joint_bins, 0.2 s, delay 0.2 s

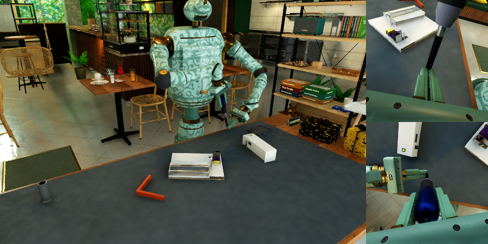R joints 68 27 -81 117 100 -97 103, 346 -13 1033, 1 28 -96, 26 -93 -27, 35. L joints 41 42 -83 95 119 -32 111, 349 44 881, 1 -84 -55, -100 -1 0, 1. Torso joints 442. Base. Camera 1427 -906 1505, -79 47 -39, 51 86 0

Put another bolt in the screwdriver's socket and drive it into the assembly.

128 128 129 128 128 128 123 56 127 129 128 128 128 128 127 0 128 128 128 128
